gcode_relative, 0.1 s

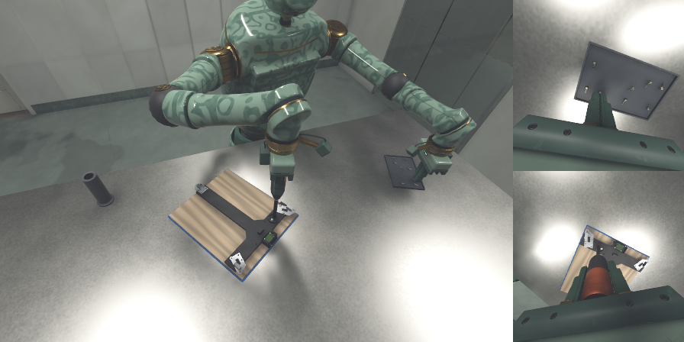R 590 -297 167, 0 -1 -100, 86 -50 0, 35. L 694 189 15, 0 0 -100, -85 53 0, 2. Base. Camera 911 -542 643, -59 34 -73, 50 87 0

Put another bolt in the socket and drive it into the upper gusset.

T1 G91 G1 X0.0 Y0.0 Z0.0 A0.0 B0.0 C0.0 S25.5
T2 G91 G1 X0.0 Y0.0 Z0.0 A0.0 B0.0 C0.0 S0.2
